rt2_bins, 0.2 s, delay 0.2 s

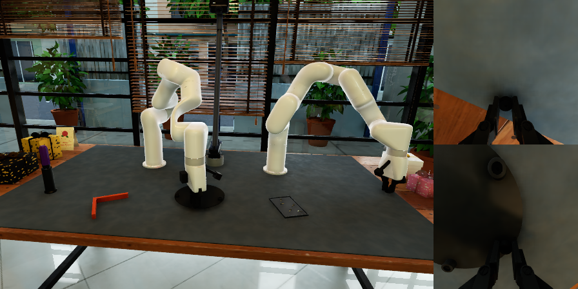R 491 -24 39, 0 0 -100, 86 50 0, 19. L 249 806 29, 0 0 -100, -86 -50 0, 20. Camera 1378 136 528, -95 -9 -29, -10 100 2

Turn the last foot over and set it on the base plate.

0 128 128 128 128 128 128 156 128 128 128 128 128 128 255
